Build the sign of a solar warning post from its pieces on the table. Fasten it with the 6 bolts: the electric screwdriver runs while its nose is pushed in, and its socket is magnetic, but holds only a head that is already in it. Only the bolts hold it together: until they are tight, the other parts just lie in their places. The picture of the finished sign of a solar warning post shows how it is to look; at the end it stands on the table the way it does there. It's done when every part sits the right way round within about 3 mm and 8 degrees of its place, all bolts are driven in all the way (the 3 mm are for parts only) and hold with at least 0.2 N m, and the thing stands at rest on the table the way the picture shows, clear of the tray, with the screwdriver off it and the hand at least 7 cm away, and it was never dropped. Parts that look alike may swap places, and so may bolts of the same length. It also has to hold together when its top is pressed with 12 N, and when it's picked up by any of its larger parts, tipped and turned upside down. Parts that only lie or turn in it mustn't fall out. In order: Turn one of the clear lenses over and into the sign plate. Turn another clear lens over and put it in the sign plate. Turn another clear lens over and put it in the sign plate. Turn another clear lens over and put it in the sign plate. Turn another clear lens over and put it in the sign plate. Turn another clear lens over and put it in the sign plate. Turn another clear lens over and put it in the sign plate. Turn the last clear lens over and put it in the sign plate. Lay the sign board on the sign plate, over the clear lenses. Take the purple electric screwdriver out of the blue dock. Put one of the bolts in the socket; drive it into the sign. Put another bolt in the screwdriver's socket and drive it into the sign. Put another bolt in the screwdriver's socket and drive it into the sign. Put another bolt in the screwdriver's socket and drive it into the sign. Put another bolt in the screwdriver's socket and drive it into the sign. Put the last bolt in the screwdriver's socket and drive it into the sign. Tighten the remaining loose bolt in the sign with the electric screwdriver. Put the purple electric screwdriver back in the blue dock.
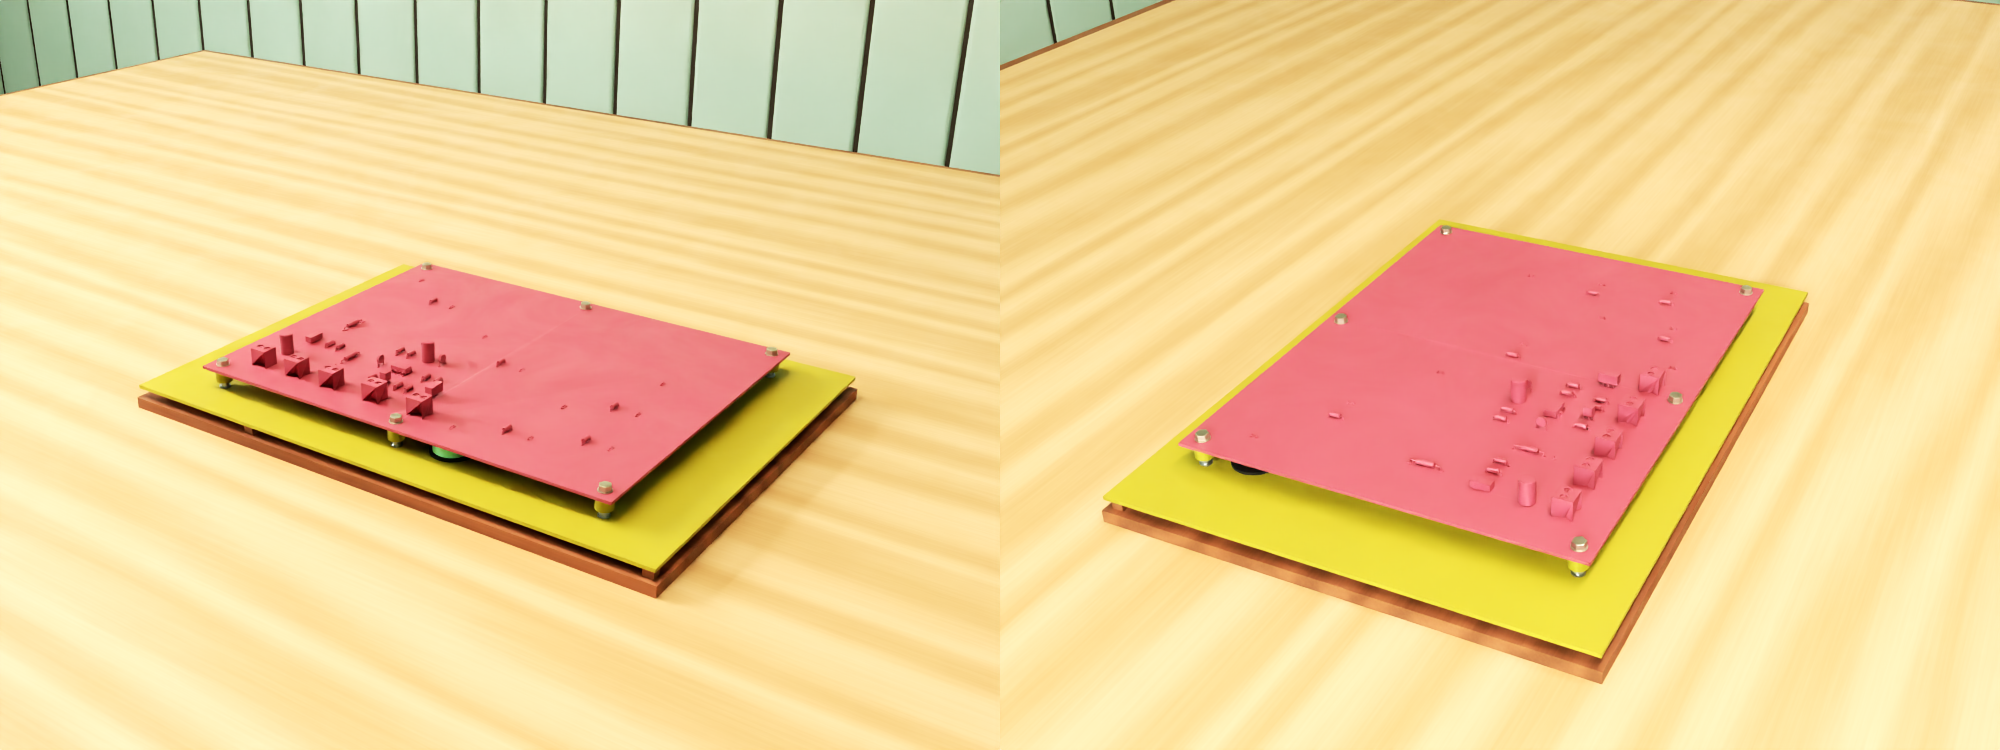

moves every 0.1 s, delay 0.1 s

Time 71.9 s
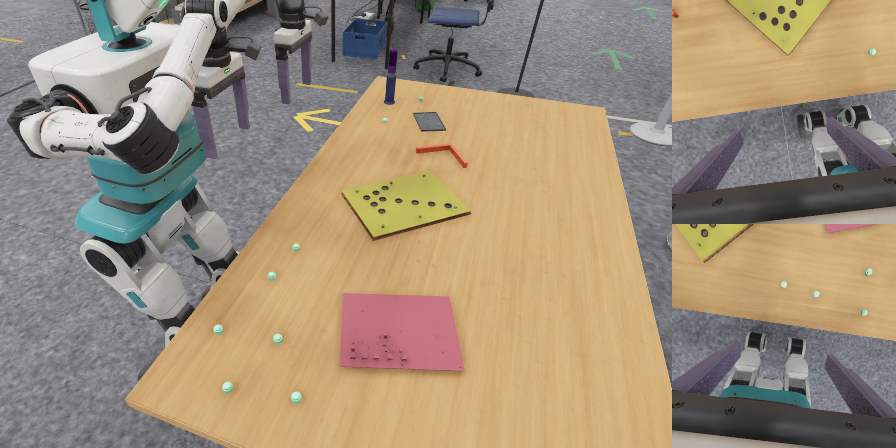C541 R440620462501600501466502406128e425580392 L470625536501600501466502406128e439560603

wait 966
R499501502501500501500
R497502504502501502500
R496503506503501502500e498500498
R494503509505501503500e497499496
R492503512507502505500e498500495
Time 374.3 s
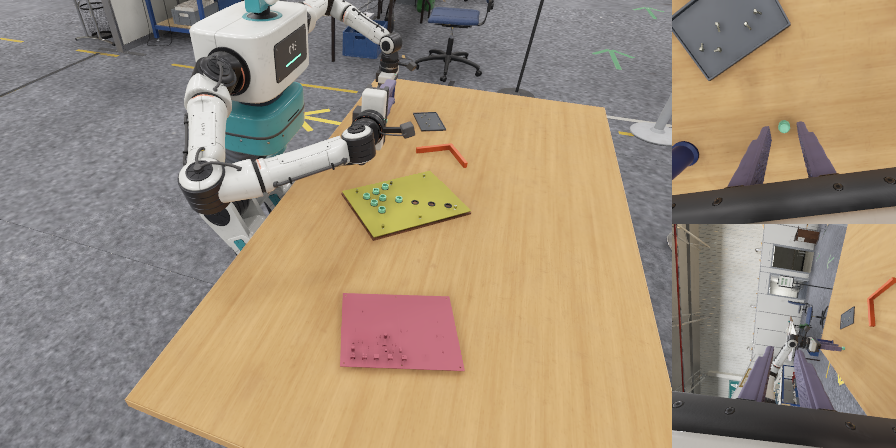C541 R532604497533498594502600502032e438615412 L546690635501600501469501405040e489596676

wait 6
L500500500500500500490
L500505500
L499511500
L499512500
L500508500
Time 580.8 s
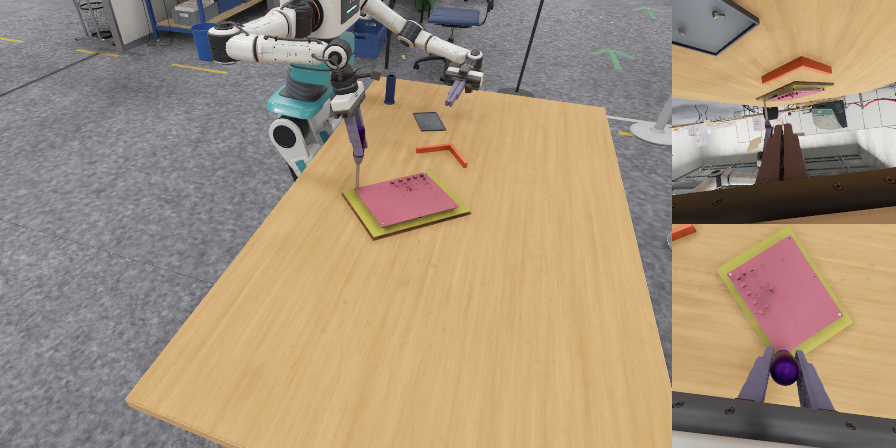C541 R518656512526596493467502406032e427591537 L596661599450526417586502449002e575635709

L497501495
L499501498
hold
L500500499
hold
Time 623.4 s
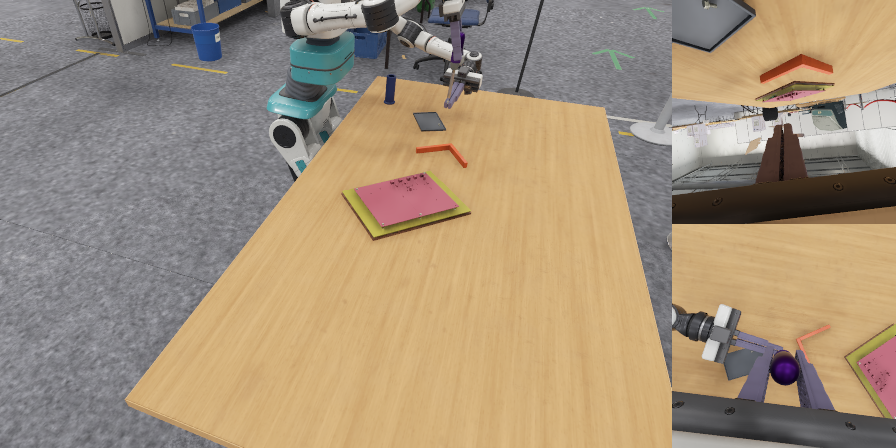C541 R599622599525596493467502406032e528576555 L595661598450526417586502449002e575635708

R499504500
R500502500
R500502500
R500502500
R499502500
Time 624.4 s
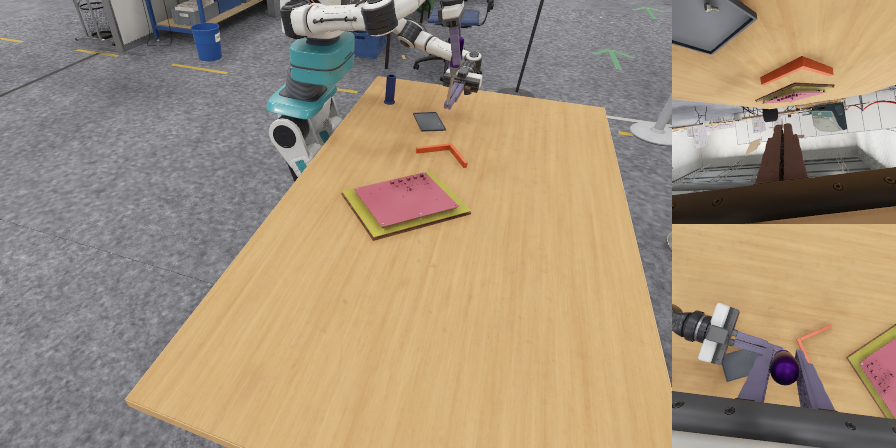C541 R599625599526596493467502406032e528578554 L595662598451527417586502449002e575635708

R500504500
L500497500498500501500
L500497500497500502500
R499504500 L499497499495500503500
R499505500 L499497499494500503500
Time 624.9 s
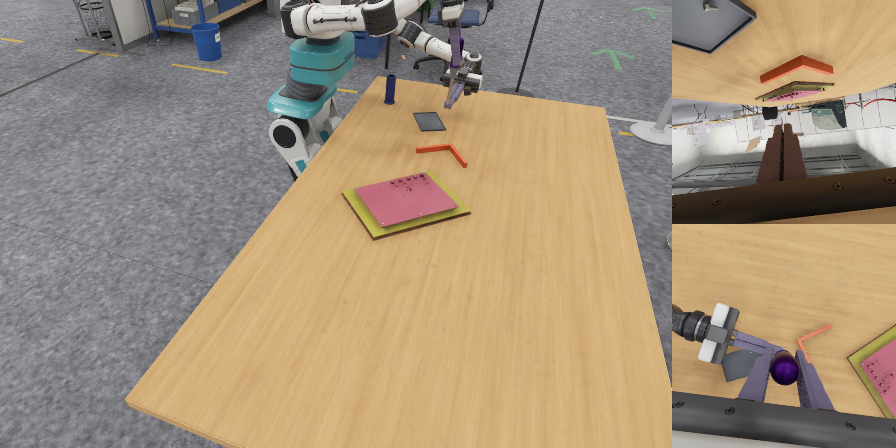C541 R599625599526596493467502406032e528578554 L595662598450524417586502449002e575635708

L499497499493500504500
L499498499491500505500
R500503500 L499498499491500505500
L499498498492500505500
L499498498492500504500
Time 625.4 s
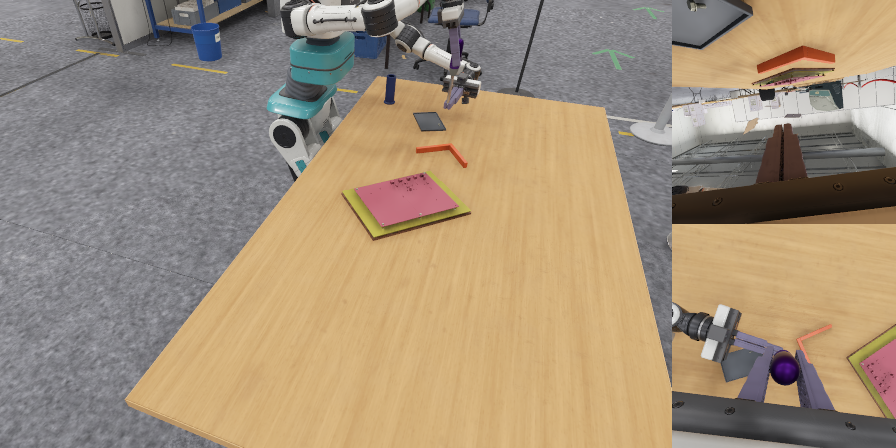C541 R599626599526596493467501406032e528578554 L595661598449507414586502449002e571638702

R500504500 L499498499493500503500
L500498499496500502500
R500503500 L500498499
hold
hold
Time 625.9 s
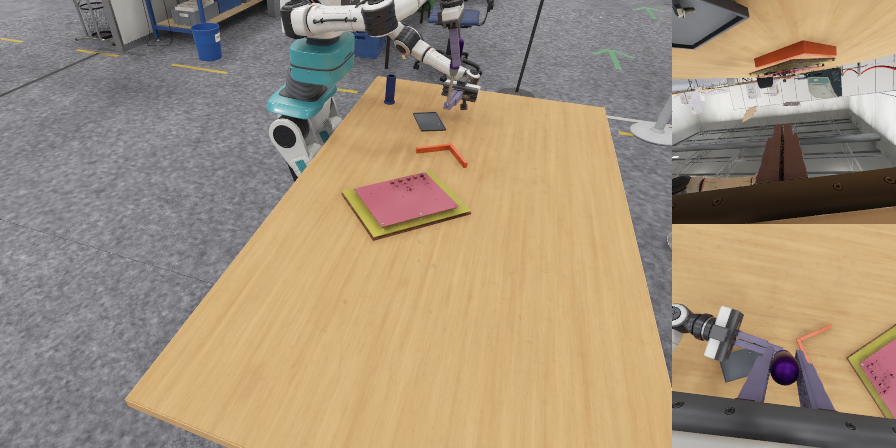C541 R599626599526596493467501405032e528579554 L595661597449501414586501449002e571638698

L500498500499500501504
hold
R499501500
R499499500
R500499500
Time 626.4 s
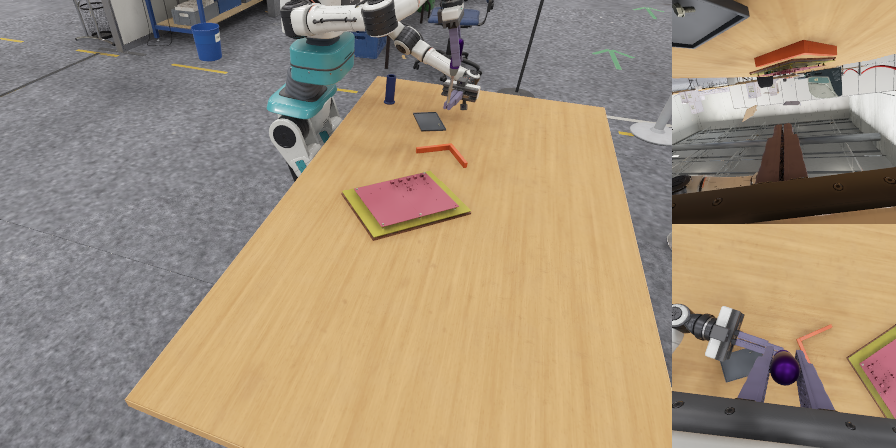C541 R599625599526596493467502405032e528578554 L594661597448500414586501448002e571638698

hold
L500500500500500500500
hold
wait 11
L500499500500500500515
L500499500500500500511
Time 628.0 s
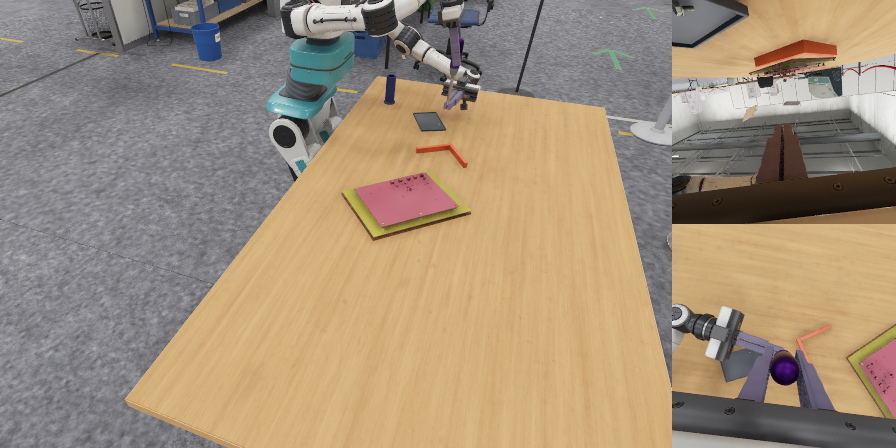C541 R599625599526596493467502406032e528578554 L595661597448501414586501448002e571638698

hold
hold
L500499500
R500496500 L503503507
R500492499 L508506517500500500496
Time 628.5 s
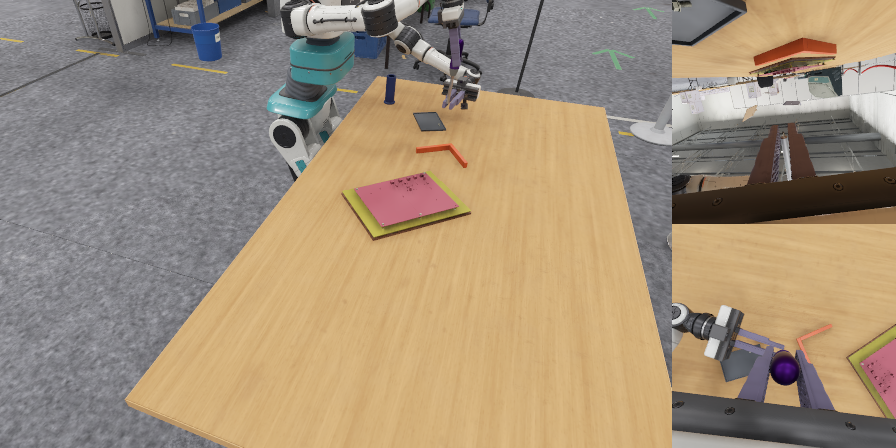C541 R599626599525596493467502406032e528579554 L595660597448500414586501448013e571638698

R499491495 L512505523500501497500
R498493488e493495493 L513504526500502493500
R497497482 L509503520501504489500
R497501478 L501504510501506485500
R498504475 L497504503501507483500
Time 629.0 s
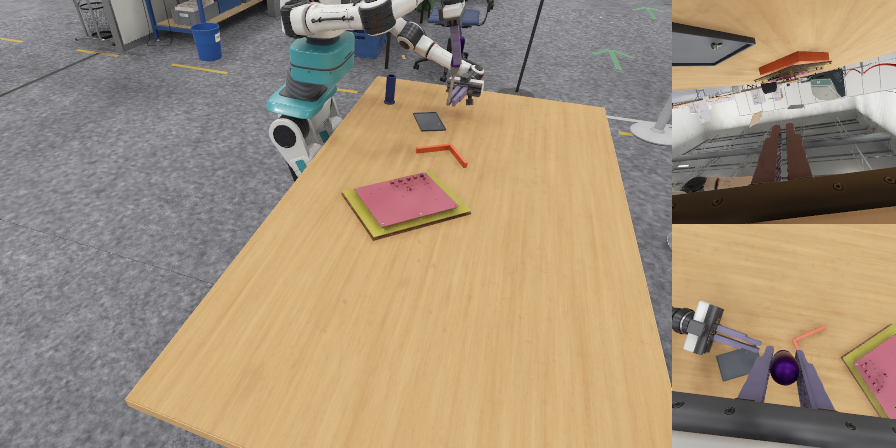C541 R598623593525596493467502406032e524578550 L600663609445508417583490445008e575632699

R498504474 L497505502501507483500
R497504475 L498504502501507483500
R497504475 L498505503501507483500
R497503475 L498505503500507484500
R497503475 L498504503500507484500
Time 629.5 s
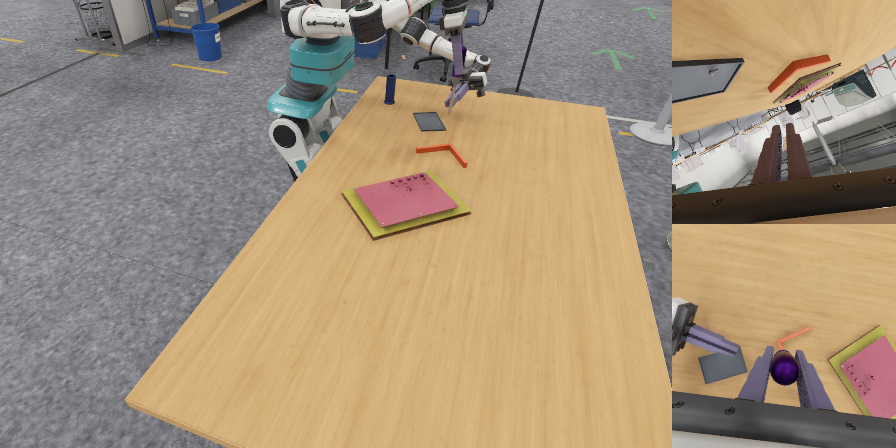C541 R597626580525596493467502405032e519580545 L598666610440526424569468435008e576629700

R497504475 L498504502501507484500
R497504475e488501491 L498505503501508484500
R497503475 L499504503500509484500e505492506
R497502475 L499504503500509484500
R497503475 L499504503500509484500
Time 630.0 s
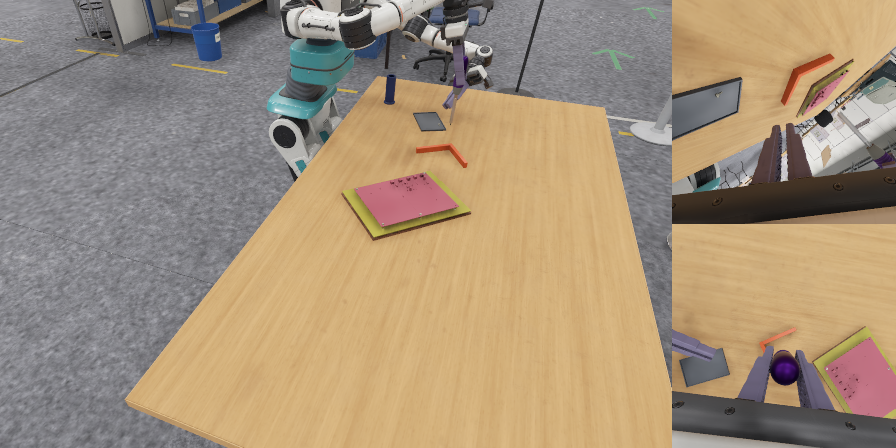C541 R595628566526596493467502405032e512582539 L597669612441545433545450426008e579627703

R498504475 L499504503501509485500
R498504475 L499504503501509485500
R497503475 L499504503500510485500
R497503475 L499504504501511485500
R497504475 L500504503501511486500
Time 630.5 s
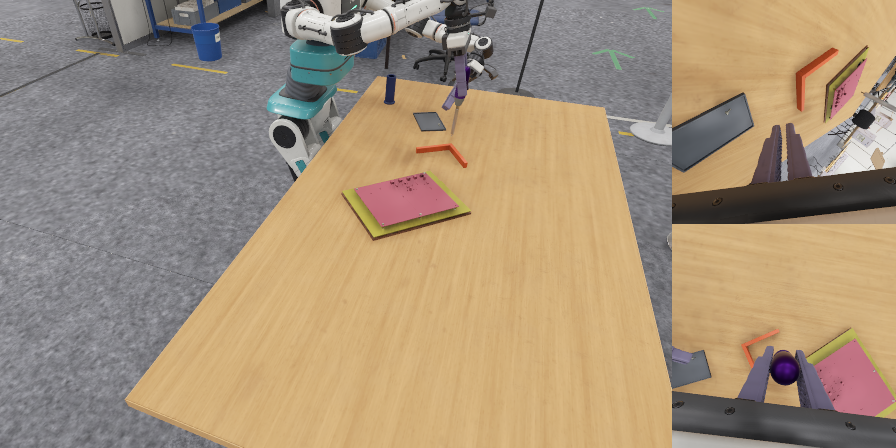C541 R594631550526596493467502405032e506585535 L596672614447564445511441420008e581623705

R497504475e491500495 L500504503501511486500
R497503475 L499504503501511486500
R497503475 L500503503501511487500
R498504475 L500504504502512487500
R498503475 L500503503502513487500
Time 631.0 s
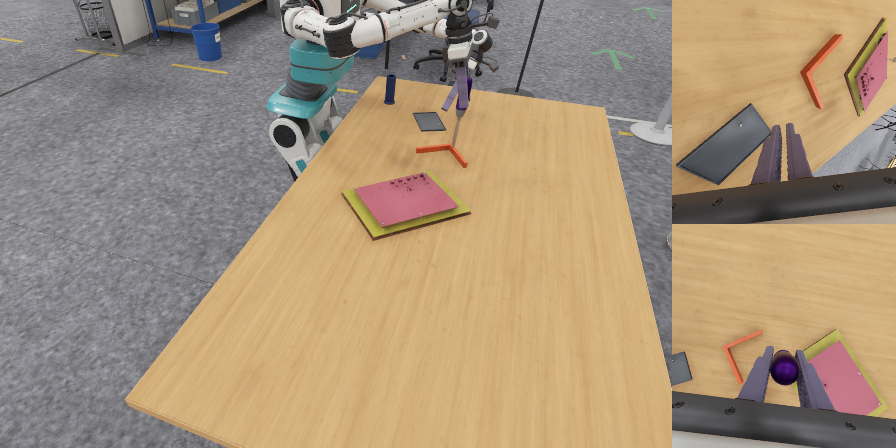C541 R592633537526596493467502405032e502586533 L596674616454577456481443420008e582620705

R497503475 L500503503502513487500
R497503475 L500503503502513487500
R498503474 L500504504502513488500
R498503474 L500503504502513489500
R497503475 L500503504503513489500
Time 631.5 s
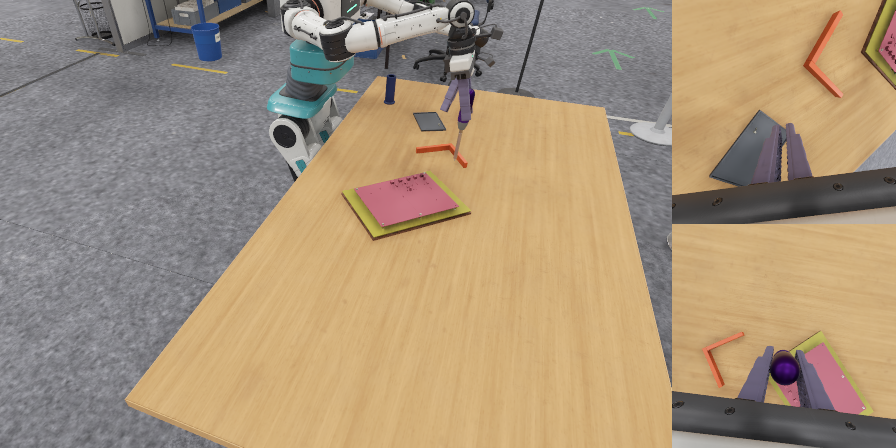C541 R591636523526596493467502405032e500587532 L596677618466589469449455427008e583617704

R497503475 L500502503503514489500
R498503475 L500502503503514489500
R498504476 L500502503504514490500
R497504476e502497501 L500503504504514490500
R497503475 L501503504504515490500e502491494
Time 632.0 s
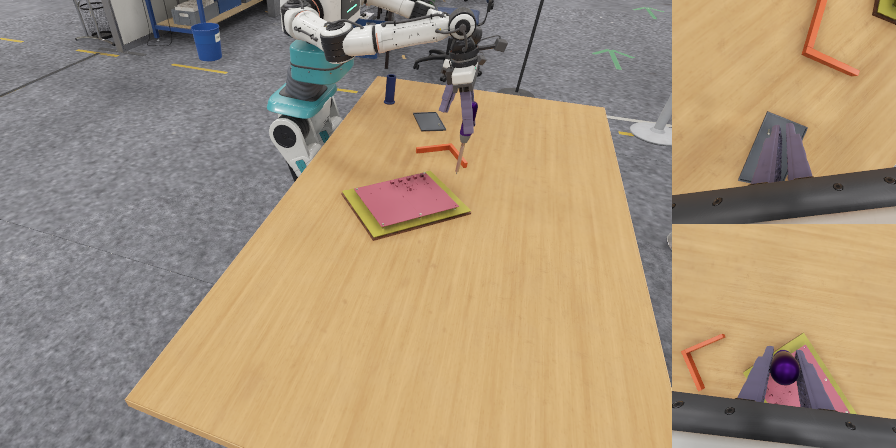C541 R590639508526596493467502405032e501588532 L597679620481597484421475444008e583614701

R498502474 L501502504505515491500
R498504476 L501501503505514491500
R498506478 L500502503505515491500
R498508484 L500507503505514492500
R499511490 L500514503504512493500
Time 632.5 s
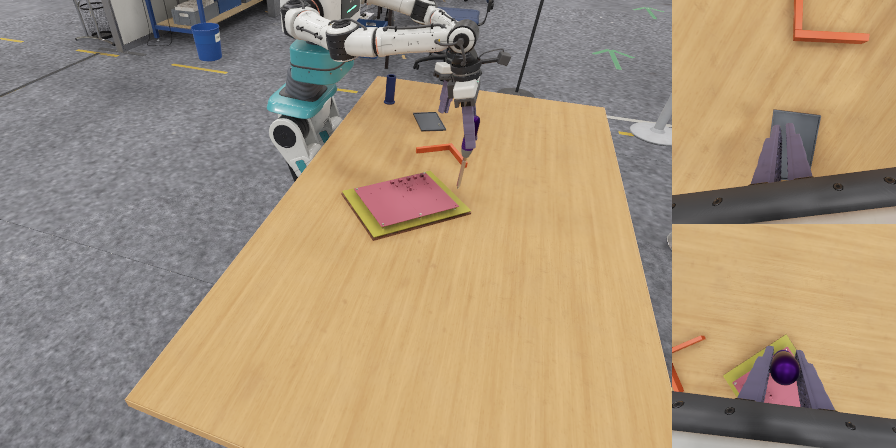C541 R588641495526596493467502406032e504588534 L598680623494600495406493466008e583610698

R500510494 L500518502503508495500
R500506498 L501518501
R500503501 L501514500
R499502501 L500508500
R499501500 L499503500
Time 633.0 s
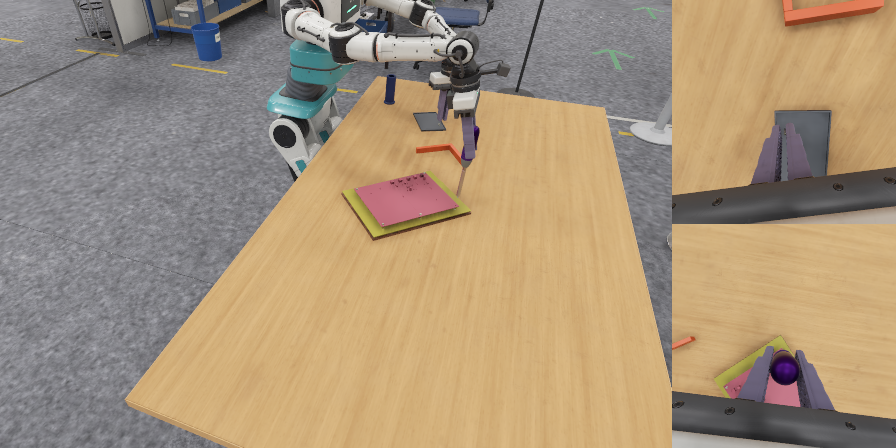C541 R588646492526596493467502406032e505590534 L598689624501600500403501477008e582613695

L499501500500501500500
L500501500
hold
hold
hold
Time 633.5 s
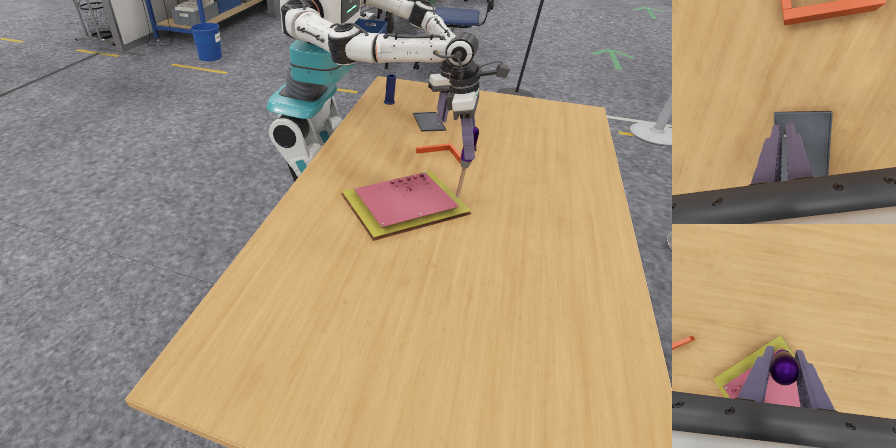C541 R588647492526596493467502406032e505590534 L598690623501600500402501478008e582613695

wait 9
L500500501500499500507
L500500501500497500500
L499500501500493500500
L498501502500488500500
L498502503500484500500
L499502503500482500500
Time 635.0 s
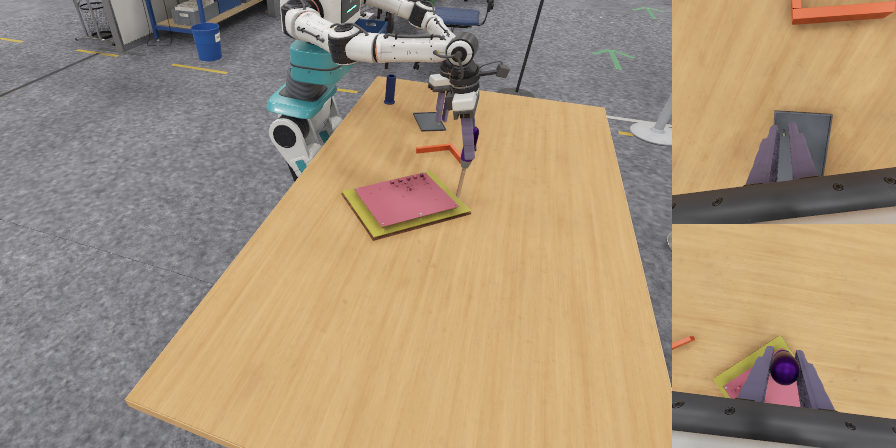C541 R588647492526596493467502406032e505590534 L598690624501600500407501464015e582614696

L499501502500481500500
L498501502500481500500e501500503
L498502503500481500500
L498501503500482500500
L498501503500482500500
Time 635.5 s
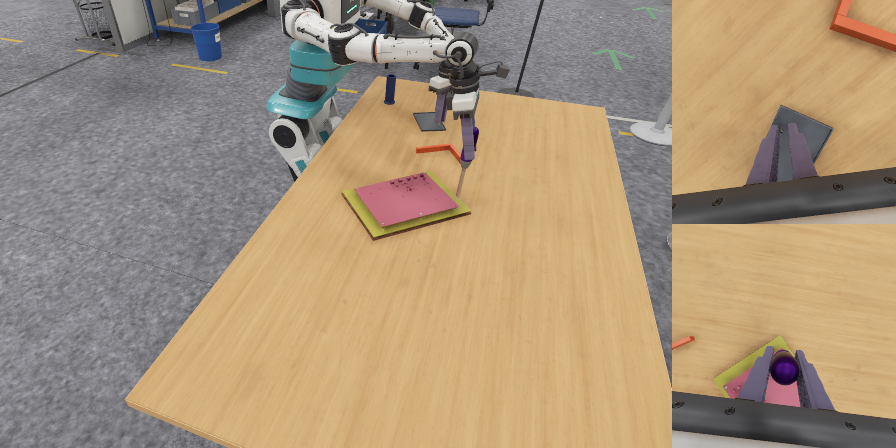C541 R588647492526596493467502406032e505590534 L596691625501600501426501433015e582616698

L498502503500481500500
L498502503500481500500
L498502502500483500500
L499502502500484500500
L499503502500487500500
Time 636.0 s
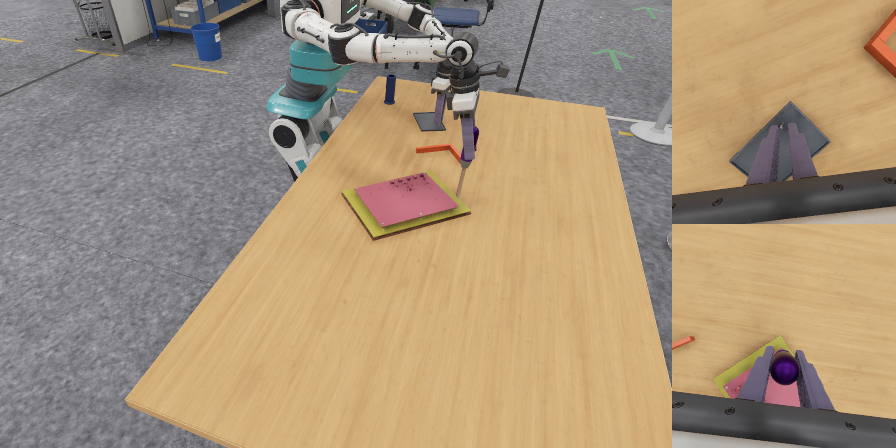C541 R588646492526596493467502406032e505590534 L595692626501600501451501413015e582617699

L499505502500492500500
L499506501500496500500
L500506500
L500505500
L500503500
